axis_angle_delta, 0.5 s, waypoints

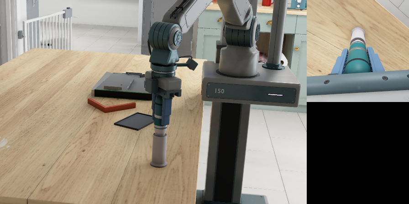R 658 -241 137, 0 0 -100, 79 61 0, 36. Base. Camera 1964 -151 581, -95 -8 -29, -10 99 4

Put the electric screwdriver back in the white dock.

position: 0.0 0.0 0.1; rotation: 0.33 -0.88 -0.33 0.1; gripper: 5.6
base: 0.0 0.0 0.0
